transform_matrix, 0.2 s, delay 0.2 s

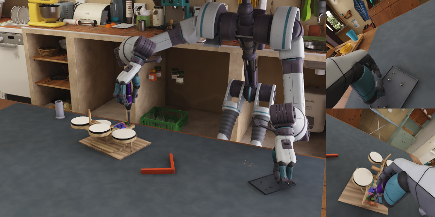R 641 -370 953, -2 0 -100, 92 -39 -2, 25, tips 22 35 153, 33 79 154, 9 82 154. L 753 330 789, 4 -2 -100, -88 -47 -3, 0, tips 24 -45 133, 27 -72 135, 8 -54 93. Base. Camera 2017 472 1547, -84 -41 -37, -44 90 0
right matrix: 0.385 0.923 -0.020 0.641 0.923 -0.385 -0.001 -0.370 -0.009 -0.018 -1.000 0.953; gripper: 0.025; thumb: 0.022 0.035 0.153; index: 0.033 0.079 0.154; middle: 0.009 0.082 0.154
left matrix: 0.473 -0.880 0.042 0.753 -0.880 -0.474 -0.018 0.330 0.036 -0.028 -0.999 0.789; gripper: 0.000; thumb: 0.024 -0.045 0.133; index: 0.027 -0.072 0.135; middle: 0.008 -0.054 0.093
base: 0.000 0.000 0.000

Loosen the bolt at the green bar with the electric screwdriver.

right matrix: 0.098 0.995 -0.016 0.641 0.995 -0.098 0.006 -0.368 0.004 -0.016 -1.000 0.953; gripper: 0.010; thumb: 0.023 0.058 0.146; index: 0.032 0.069 0.151; middle: 0.008 0.069 0.149
left matrix: 0.473 -0.880 0.042 0.753 -0.880 -0.474 -0.017 0.330 0.035 -0.028 -0.999 0.789; index: 0.027 -0.071 0.135; middle: 0.009 -0.055 0.093
